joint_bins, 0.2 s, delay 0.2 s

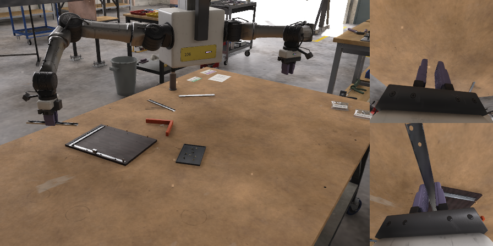R joints 50 108 -83 84 106 -60 95, 218 -760 106, 0 -1 -100, -85 52 -1, 18. L joints 89 63 -81 122 94 -97 60, 430 290 249, 1 0 -100, 0 -100 0, 20. Torso joints 277. Base. Camera 1579 -865 705, -80 42 -43, 46 89 2

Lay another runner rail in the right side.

126 122 135 144 115 127 127 26 128 128 128 128 128 128 128 54 128 128 128 128
